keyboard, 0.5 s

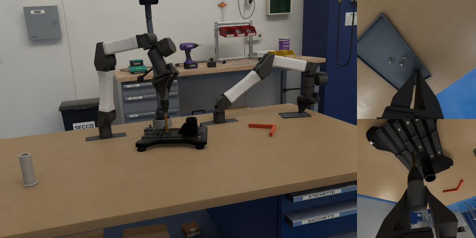R -80 273 1437, 37 91 -17, 41 0 91, 37. L 646 476 1787, 1 100 0, 74 0 67, 6. Camera 1251, -2 26 97, 100 6 0

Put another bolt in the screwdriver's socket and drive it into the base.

R> x10 L> d3 r3 w1 e3 x6
